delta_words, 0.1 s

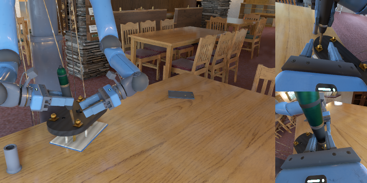R -226 357 779, 84 26 48, 47 9 -88, 29. L -175 409 810, -86 37 -36, -41 -6 91, 50. Base. Camera 573, 1 38 92, 100 -3 0

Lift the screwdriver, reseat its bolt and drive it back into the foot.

R left 1 down 1 near 1 tipleft 1 close 29 L right 0 tipaway 0 B500500500
